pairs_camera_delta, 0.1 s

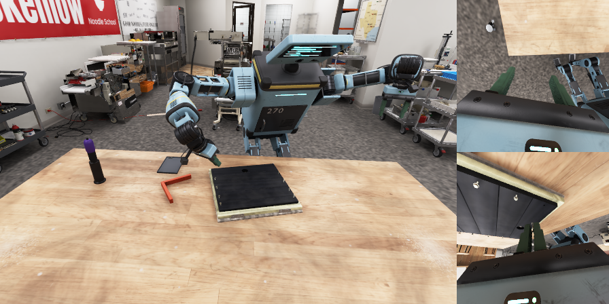R -48 46 984, 48 56 68, -71 -21 68, 6. L 739 -172 1056, -1 88 47, -94 -16 29, 71. Base. Camera 594, 1 -88 -47

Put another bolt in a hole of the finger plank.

R: position x=-20 y=+9 z=+12 rotation rx=+8.9 ry=+2.8 rz=+1.0 grip=-6 | L: position x=+0 y=+0 z=+0 | base forward=+0 left=+0 turn_left=+0.0
